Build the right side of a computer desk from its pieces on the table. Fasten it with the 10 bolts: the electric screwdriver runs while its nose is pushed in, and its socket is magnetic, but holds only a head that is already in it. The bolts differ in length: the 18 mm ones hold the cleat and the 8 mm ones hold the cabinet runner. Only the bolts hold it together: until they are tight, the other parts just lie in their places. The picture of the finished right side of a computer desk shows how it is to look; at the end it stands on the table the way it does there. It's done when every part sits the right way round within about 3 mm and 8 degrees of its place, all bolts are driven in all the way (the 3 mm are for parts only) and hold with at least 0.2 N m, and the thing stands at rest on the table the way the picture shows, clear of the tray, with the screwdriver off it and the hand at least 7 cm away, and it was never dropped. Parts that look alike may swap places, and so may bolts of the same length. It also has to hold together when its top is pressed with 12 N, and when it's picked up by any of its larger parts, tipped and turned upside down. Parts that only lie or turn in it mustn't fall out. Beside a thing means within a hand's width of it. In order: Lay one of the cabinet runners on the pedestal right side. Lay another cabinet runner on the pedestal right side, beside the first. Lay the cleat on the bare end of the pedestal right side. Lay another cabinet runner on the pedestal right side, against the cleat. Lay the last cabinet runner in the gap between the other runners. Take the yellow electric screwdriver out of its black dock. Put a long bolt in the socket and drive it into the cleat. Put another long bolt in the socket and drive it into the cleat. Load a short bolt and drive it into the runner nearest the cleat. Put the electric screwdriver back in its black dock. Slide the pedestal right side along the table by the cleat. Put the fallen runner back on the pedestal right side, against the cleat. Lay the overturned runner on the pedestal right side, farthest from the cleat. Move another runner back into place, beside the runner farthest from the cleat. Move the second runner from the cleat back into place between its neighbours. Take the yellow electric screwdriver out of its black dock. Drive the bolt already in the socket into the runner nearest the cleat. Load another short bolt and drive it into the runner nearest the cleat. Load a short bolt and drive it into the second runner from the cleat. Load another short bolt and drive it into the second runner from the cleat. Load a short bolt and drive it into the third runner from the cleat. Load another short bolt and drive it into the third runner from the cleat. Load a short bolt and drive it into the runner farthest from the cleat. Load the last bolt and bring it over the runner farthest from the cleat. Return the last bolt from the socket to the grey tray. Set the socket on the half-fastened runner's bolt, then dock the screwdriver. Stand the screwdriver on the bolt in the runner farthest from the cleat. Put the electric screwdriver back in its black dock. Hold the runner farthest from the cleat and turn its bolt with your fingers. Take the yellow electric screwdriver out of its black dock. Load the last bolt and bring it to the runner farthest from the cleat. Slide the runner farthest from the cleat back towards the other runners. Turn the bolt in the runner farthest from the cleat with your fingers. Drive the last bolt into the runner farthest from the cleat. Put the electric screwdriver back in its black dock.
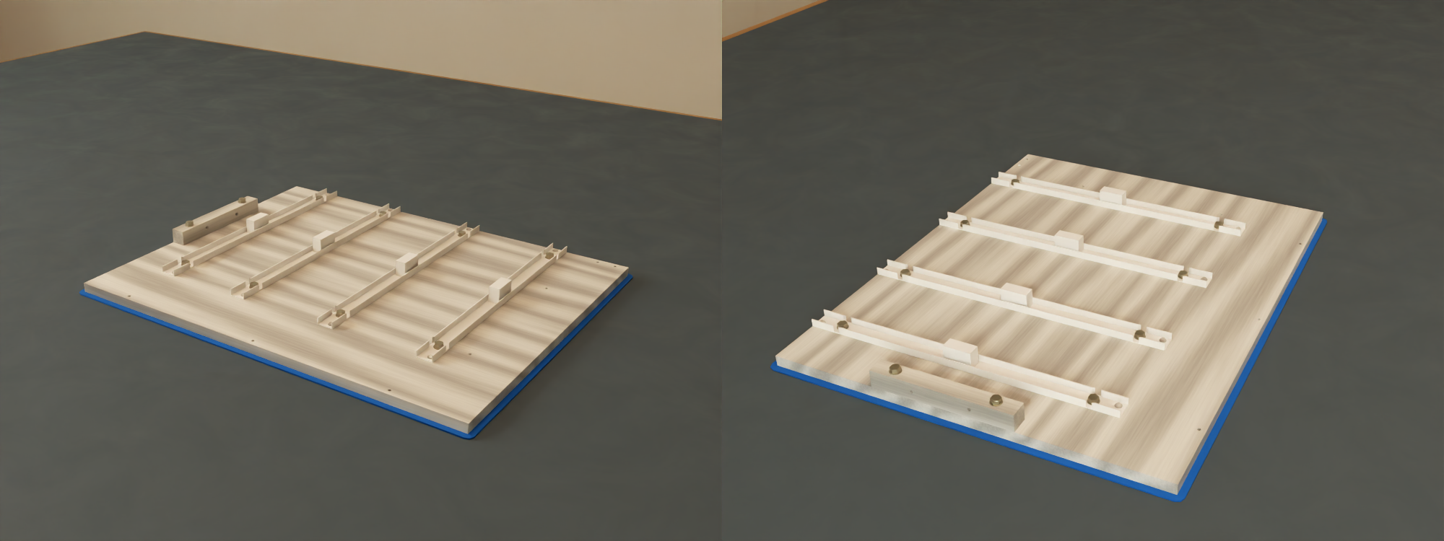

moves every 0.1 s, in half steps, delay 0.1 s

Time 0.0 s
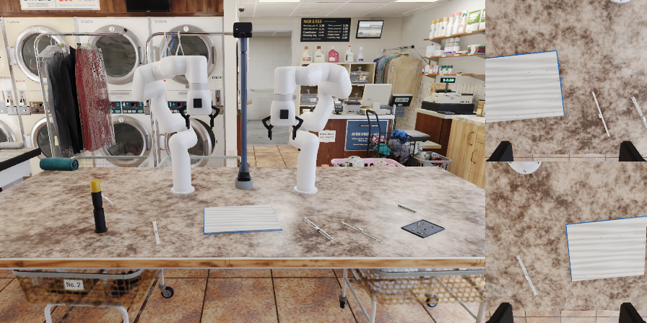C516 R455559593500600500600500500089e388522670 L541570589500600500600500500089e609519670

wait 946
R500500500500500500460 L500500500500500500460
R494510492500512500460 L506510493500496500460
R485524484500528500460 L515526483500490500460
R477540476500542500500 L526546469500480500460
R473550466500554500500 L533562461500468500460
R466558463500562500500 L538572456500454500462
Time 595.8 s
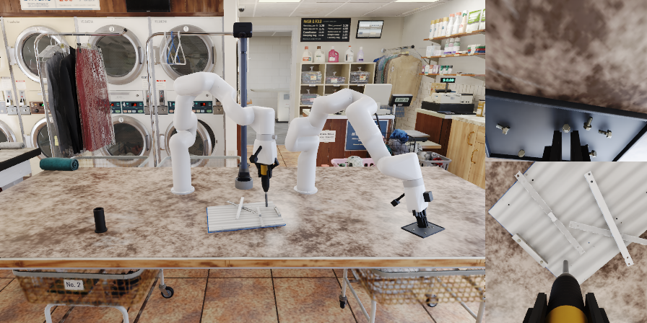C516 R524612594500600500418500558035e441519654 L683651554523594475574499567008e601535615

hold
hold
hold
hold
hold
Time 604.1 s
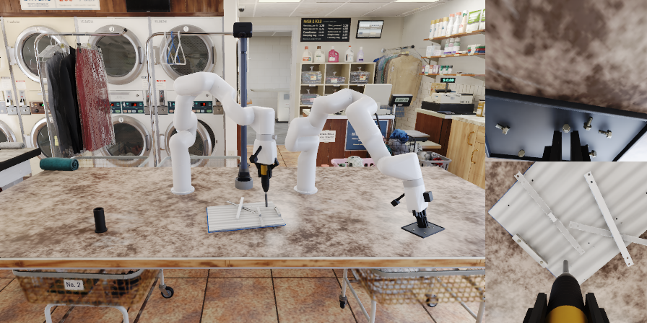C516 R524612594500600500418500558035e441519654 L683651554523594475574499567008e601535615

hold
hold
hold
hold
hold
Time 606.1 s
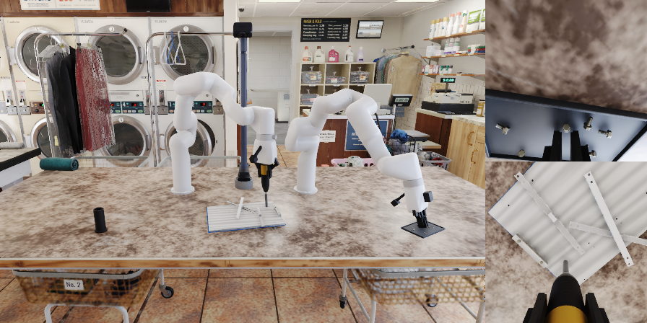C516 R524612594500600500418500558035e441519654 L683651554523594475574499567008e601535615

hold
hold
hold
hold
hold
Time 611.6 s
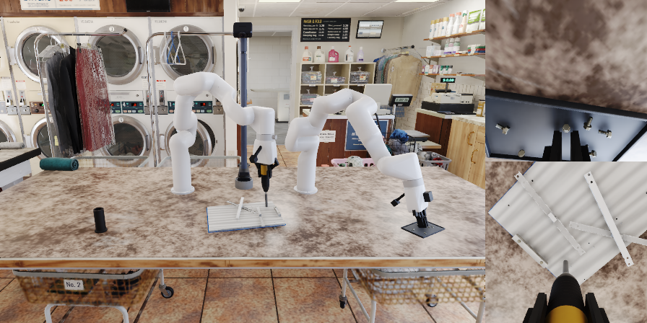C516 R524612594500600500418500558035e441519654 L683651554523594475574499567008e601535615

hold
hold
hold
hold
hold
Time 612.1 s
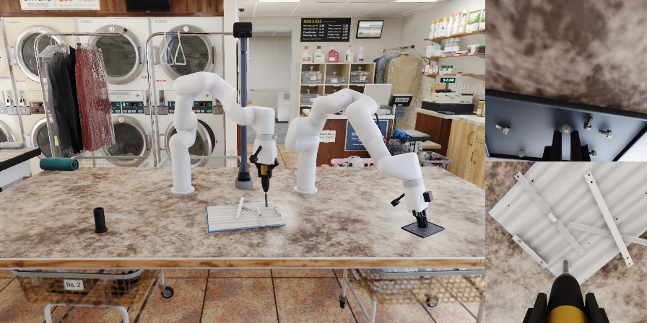C516 R524612594500600500418500558035e441519654 L683651554523594475574499567008e601535615

hold
hold
hold
hold
hold
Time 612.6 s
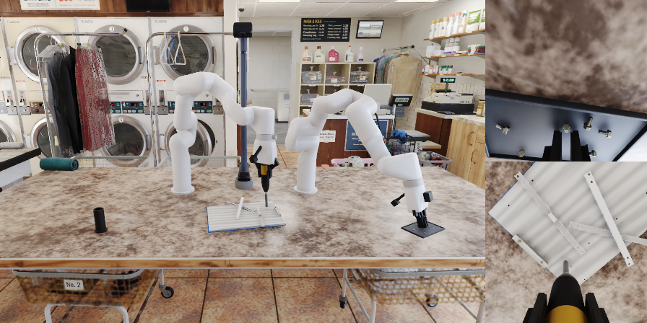C516 R524612594500600500418500558035e441519654 L683651554523594475574499567008e601535615

hold
hold
hold
hold
hold
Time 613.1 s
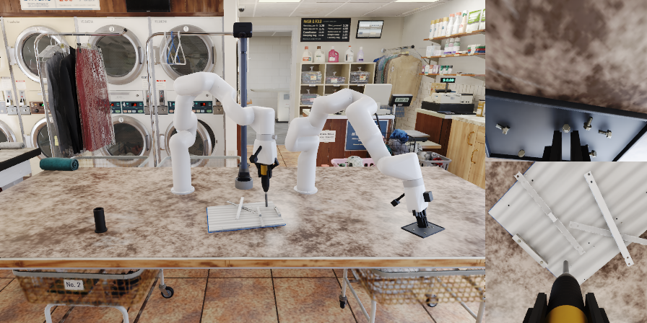C516 R524612594500600500418500558035e441519654 L683651554523594475574499567008e601535615

hold
hold
hold
hold
hold
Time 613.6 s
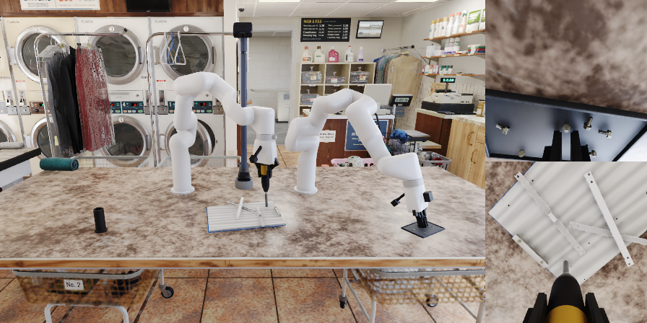C516 R524612594500600500418500558035e441519654 L683651554523594475574499567008e601535615

hold
hold
hold
hold
hold
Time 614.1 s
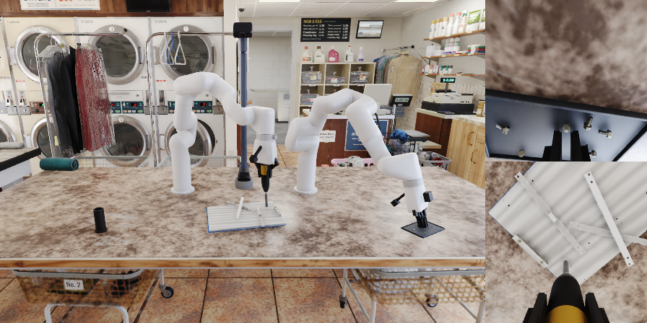C516 R524612594500600500418500558035e441519654 L683651554523594475574499567008e601535615

hold
hold
hold
hold
hold
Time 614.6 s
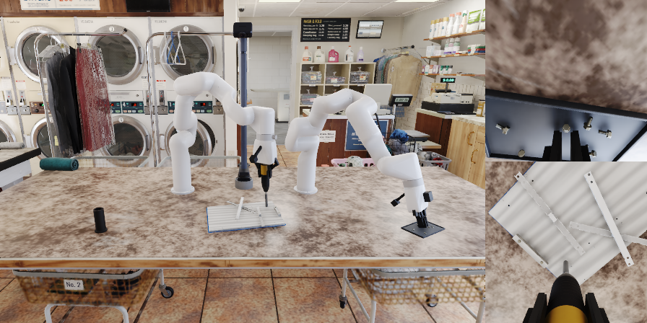C516 R524612594500600500418500558035e441519654 L683651554523594475574499567008e601535615

hold
hold
hold
hold
hold
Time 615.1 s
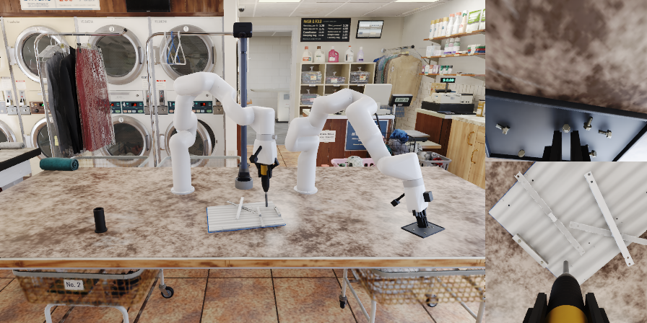C516 R524612594500600500418500558035e441519654 L683651554523594475574499567008e601535615

hold
hold
hold
R500502502
R500500500
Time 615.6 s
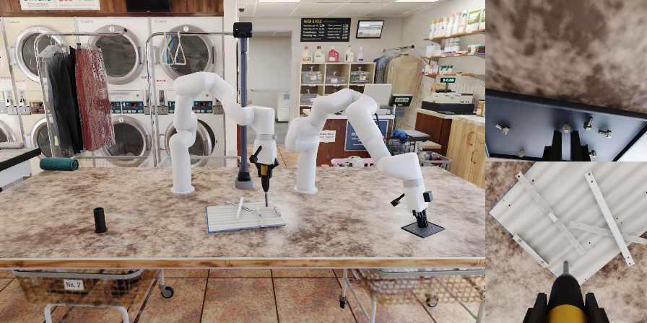C516 R524612594500600500418500558035e441519654 L683651554523594475574499567008e601535615

R500496500
R500498500
R500498500
hold
hold
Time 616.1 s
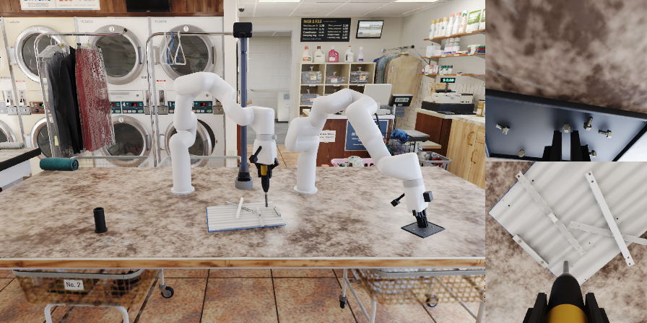C516 R524612594500600500418500558035e441519654 L683651554523594475574499567008e601535615

hold
hold
hold
hold
hold
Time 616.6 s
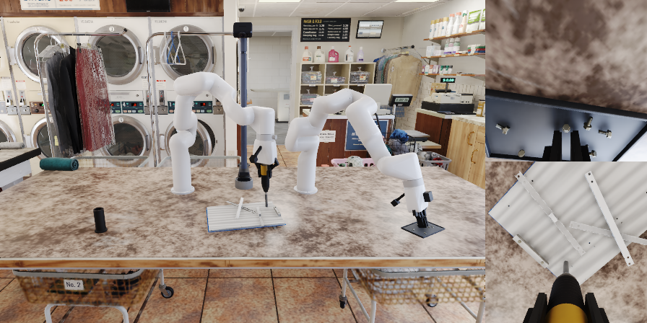C516 R524612594500600500418500558035e441519654 L683651554523594475574499567008e601535615

hold
R500498500
R500500500
R500498500
hold
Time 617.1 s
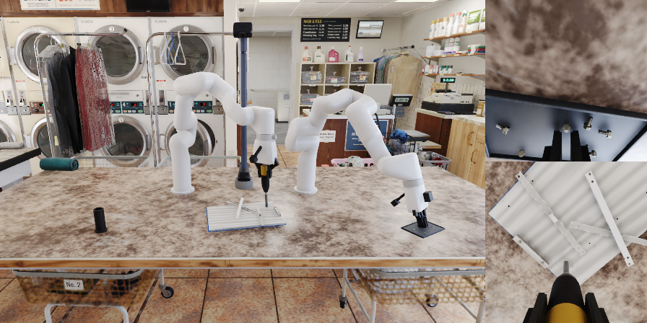C516 R524612594500600500418500558035e441519654 L683651554523594475574499567008e601535615

hold
hold
hold
R502500500
R500498500
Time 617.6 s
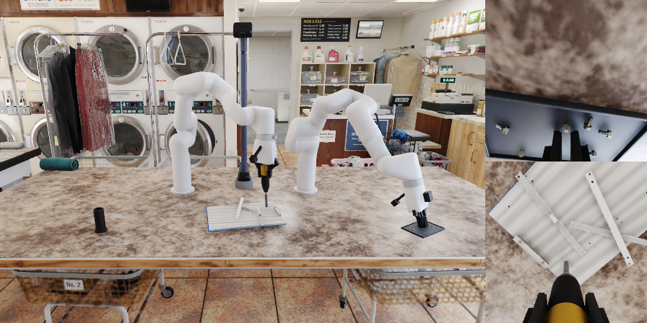C516 R524612594500600500418500558035e441519654 L683651554523594475574499567008e601535615

hold
R500498500
R500502500
R500498500
hold
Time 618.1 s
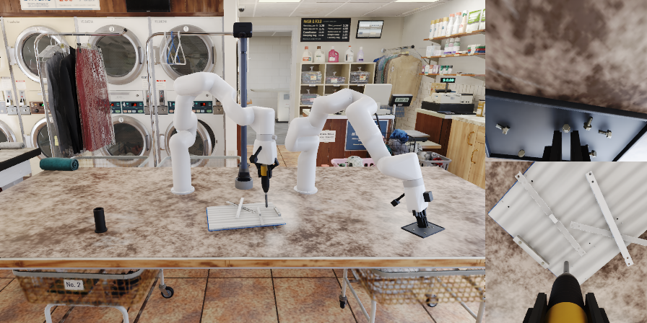C516 R524612594500600500418500558035e441519654 L683651554523594475574499567008e601535615

R500500500
R500498502
hold
hold
hold
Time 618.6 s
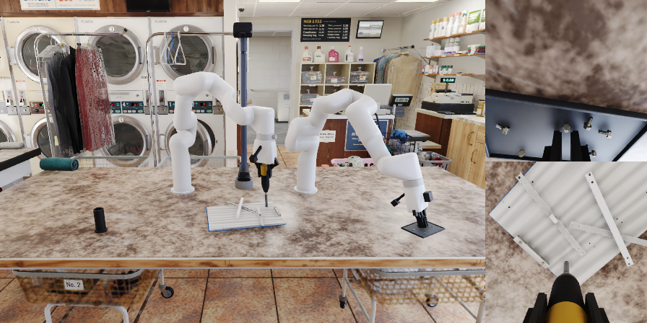C516 R524611594500600500418500558035e441519654 L683651554523594475574499567008e601535615

hold
hold
R500500500
hold
hold
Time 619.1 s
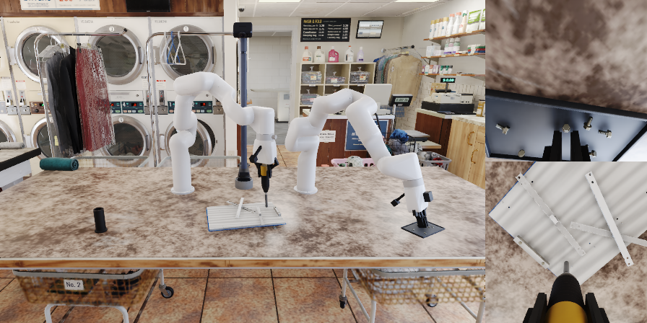C516 R524612594500600500418500558035e441519654 L683651554523594475574499567008e601535615

R500500500
R500498500
R500498500
hold
hold
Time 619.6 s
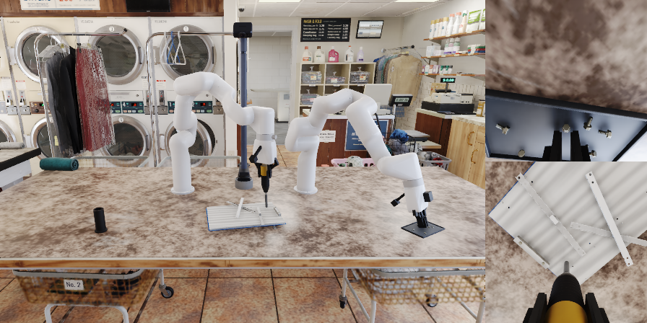C516 R524612594500600500418500558035e441519654 L683651554523594475574499567008e601535615

hold
hold
hold
hold
hold
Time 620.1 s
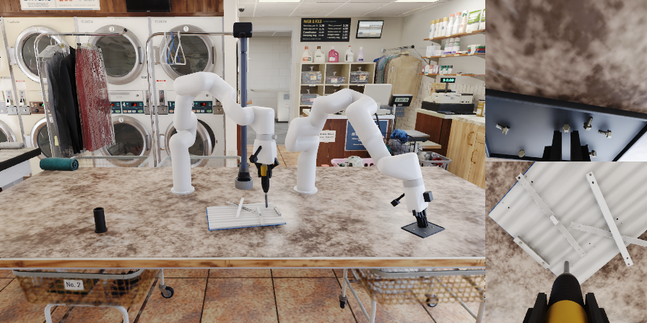C516 R524611594500600500418500558035e441519654 L683651554523594475574499567008e601535615

hold
R500500500
R500498500
hold
hold
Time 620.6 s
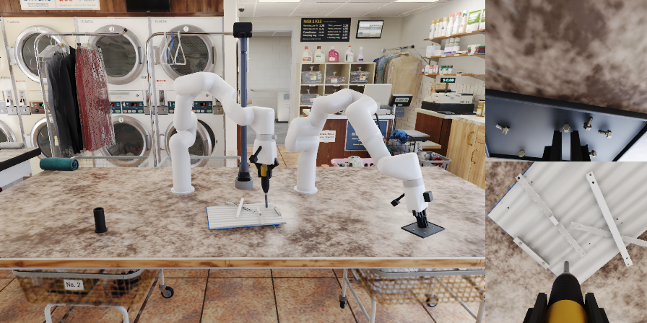C516 R524612594500600500418500558035e441519654 L683651554523594475574499567008e601535615

hold
hold
hold
hold
hold
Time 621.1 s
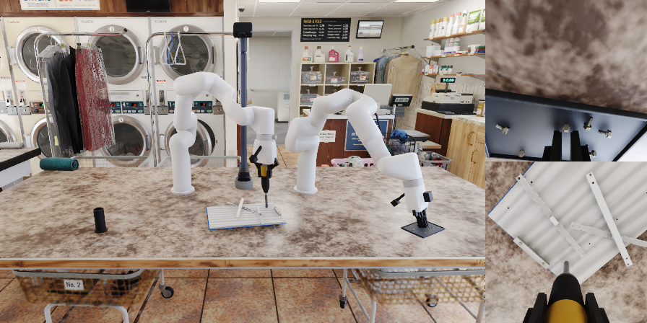C516 R524612594500600500418500558035e441519654 L683651554523594475574499567008e601535615

hold
R500502500
R500500500
hold
hold
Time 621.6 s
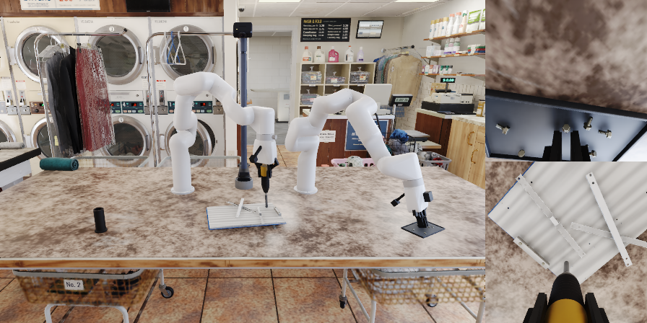C516 R524611594500600500418500558035e441519654 L683651554523594475574499567008e601535615

hold
hold
hold
hold
R500500500
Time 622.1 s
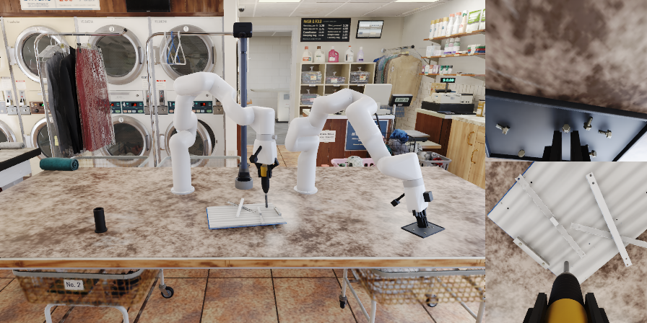C516 R524612594500600500418500558035e441519654 L683651554523594475574499567008e601535615

R500498500
hold
hold
hold
hold
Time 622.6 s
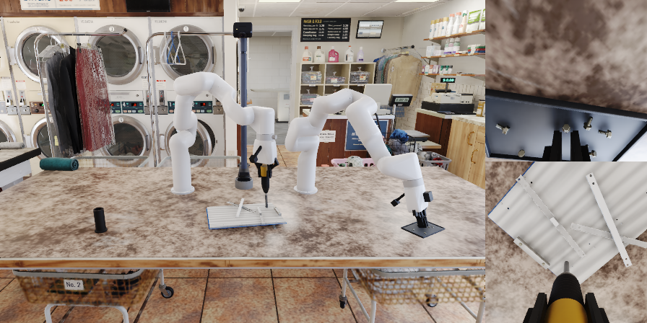C516 R524611594500600500418500558035e441519654 L683651554523594475574499567008e601535615

hold
R500502500
R500500500
hold
hold
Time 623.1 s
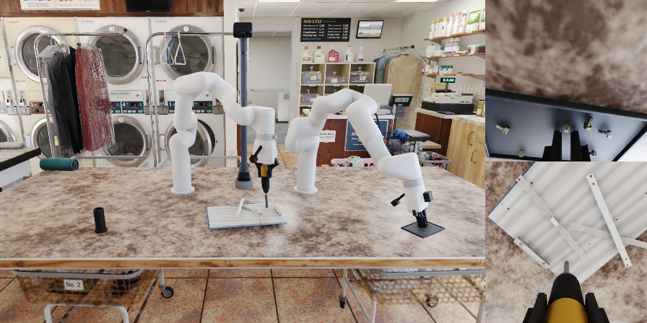C516 R524611594500600500418500558035e441519654 L683651554523594475574499567008e601535615

R500502500
R500500502
hold
hold
hold
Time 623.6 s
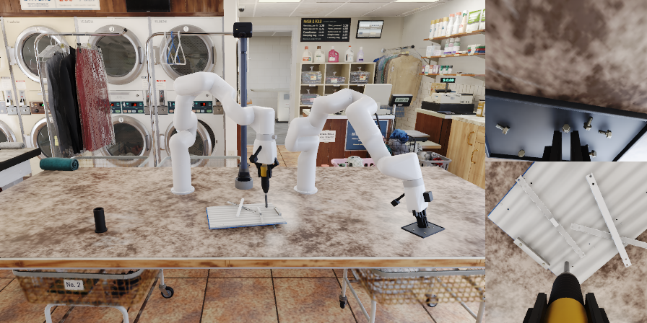C516 R524611594500600500418500558035e441519654 L683651554523594475574499567008e601535615

hold
hold
hold
hold
hold
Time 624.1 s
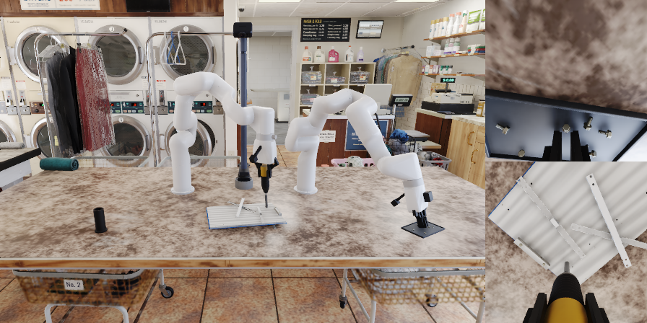C516 R524611594500600500418500558035e441519654 L683651554523594475574499567008e601535615

hold
hold
hold
hold
hold
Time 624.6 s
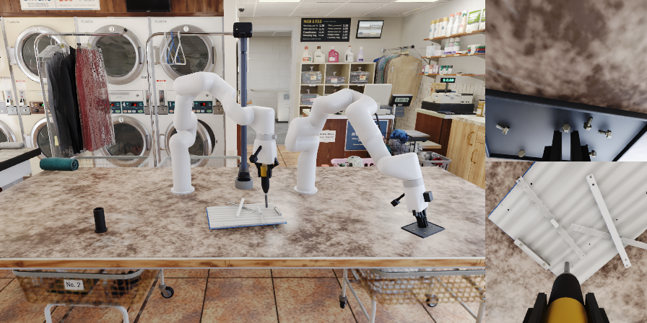C516 R524611594500600500418500558035e441519654 L683651554523594475574499567008e601535615

hold
R502502500
R502500500
R500500500
hold
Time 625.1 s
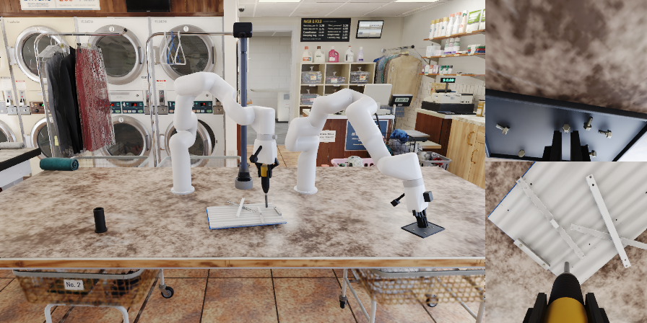C516 R524611594500600500418500558035e441519654 L683651554523594475574499567008e601535615

hold
hold
hold
hold
hold
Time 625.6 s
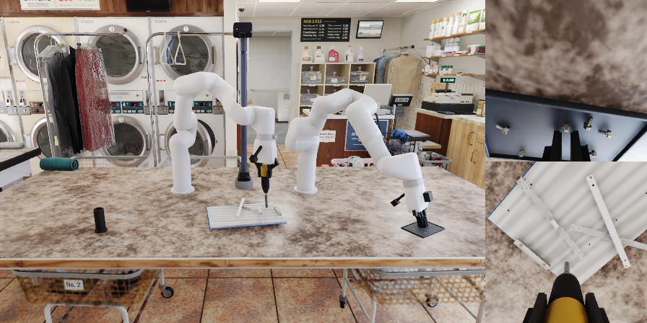C516 R524611594500600500418500557035e441519654 L683651554523594475574499567008e601535615

hold
hold
hold
hold
hold
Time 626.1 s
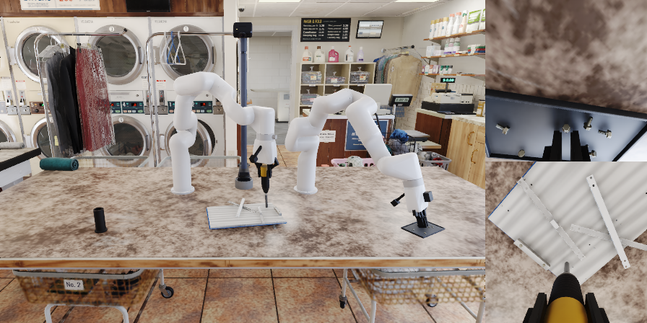C516 R524611594500600500418500557035e441519654 L683651554523594475574499567008e601535615

R502498500
hold
R500496500
R500494500
R500492498
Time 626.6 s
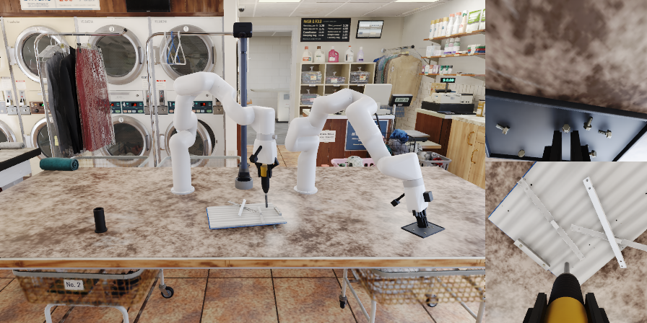C516 R524611594500600500418500557035e441519654 L683651554523594475574499567008e601535615

R500490498
hold
R500492498
R500492500
hold
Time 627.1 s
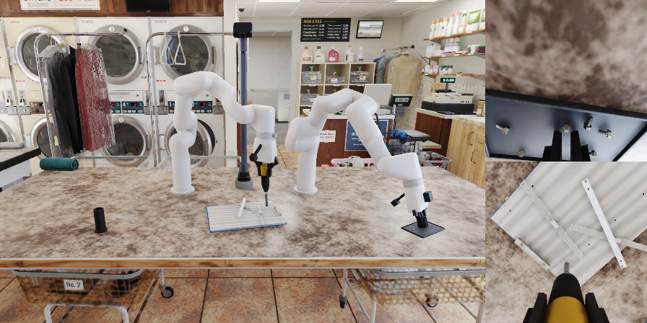C516 R524610594500600500418500558035e441519654 L683651554523594475574499567008e601535615

hold
hold
hold
R500500500
R500498500
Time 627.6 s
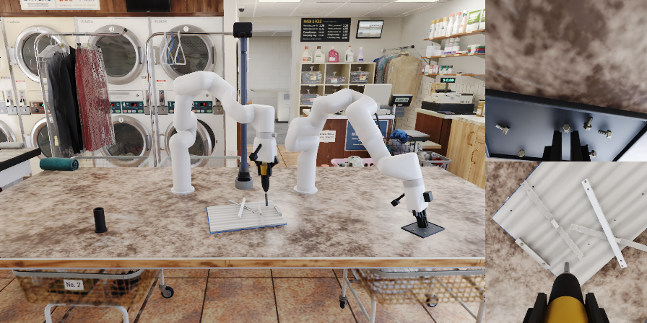C516 R524609594500600500418500557035e440519654 L683651554523594475574499567008e601535615

hold
hold
hold
hold
R502500500
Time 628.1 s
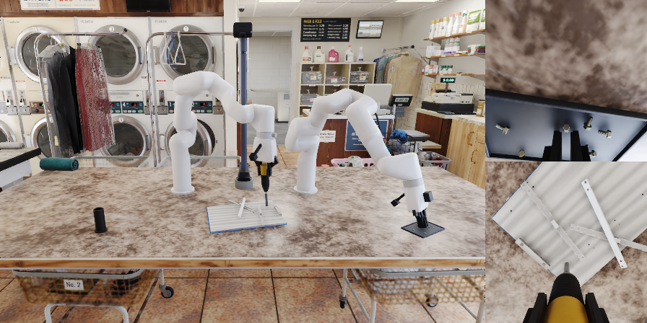C516 R524609594500600500418500558035e440519654 L683651554523594475574499567008e601535615

R500498500
hold
R500498500
hold
hold
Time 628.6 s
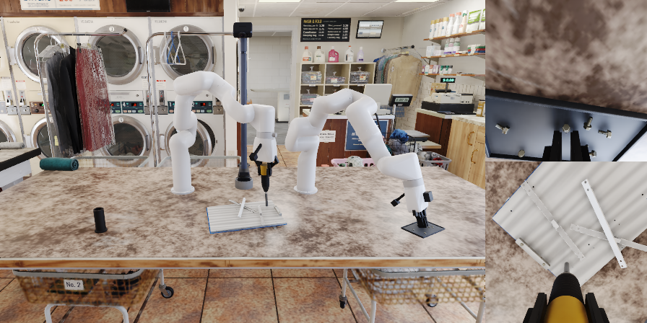C516 R524609594500600500418500557035e440519654 L683651554523594475574499567008e601535615

hold
hold
hold
hold
hold
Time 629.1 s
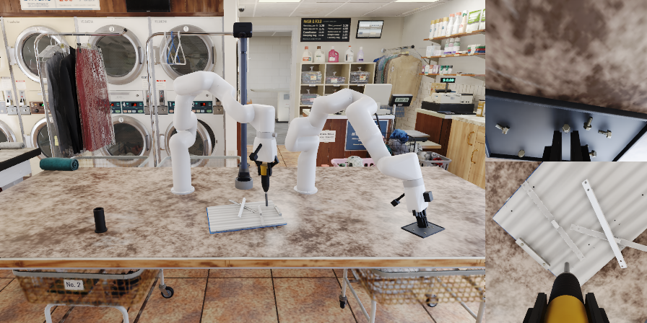C516 R524609594500600500418500558035e440519654 L683651554523594475574499567008e601535615

hold
hold
hold
hold
hold
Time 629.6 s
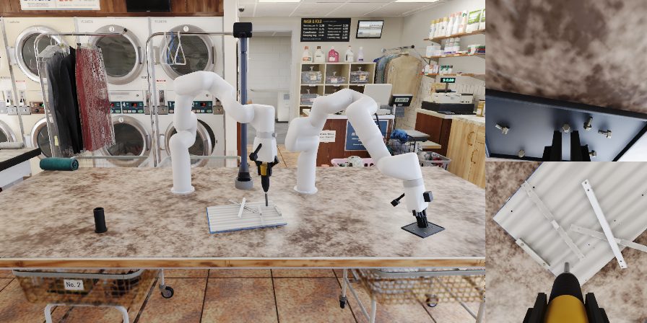C516 R524609594500600500418500558035e440519654 L683651554523594475574499567008e601535615

hold
hold
hold
hold
hold
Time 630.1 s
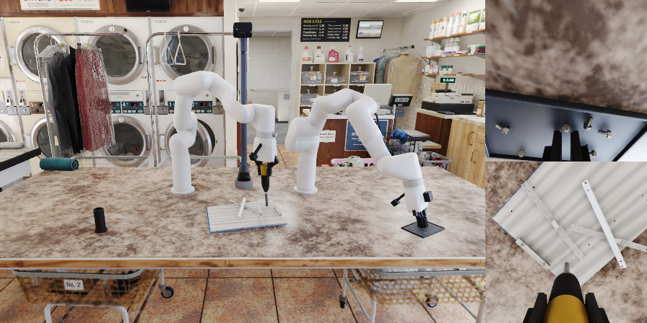C516 R524609594500600500418500558035e440519654 L683651554523594475574499567008e601535615

hold
hold
hold
hold
hold
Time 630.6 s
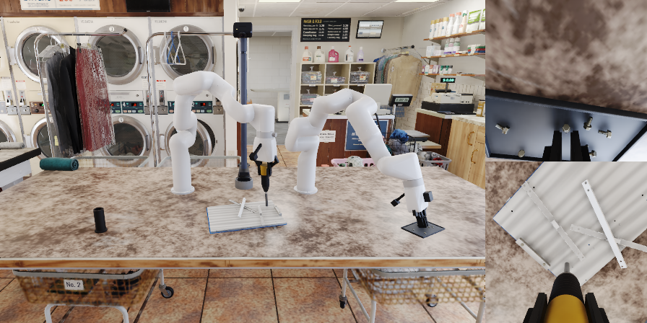C516 R524609594500600500418500558035e440519654 L683651554523594475574499567008e601535615

hold
hold
hold
hold
hold
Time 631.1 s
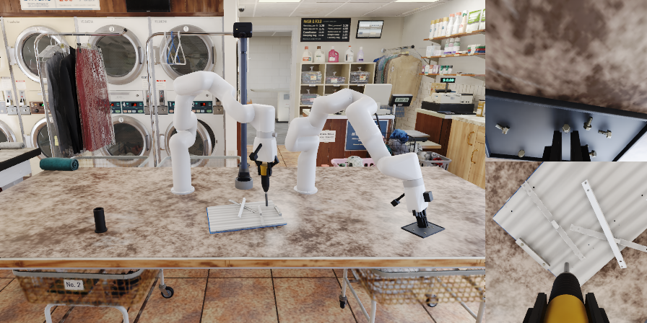C516 R524609594500600500418500558035e440519654 L683651554523594475574499567008e601535615

R500502500
R500500500
hold
hold
hold
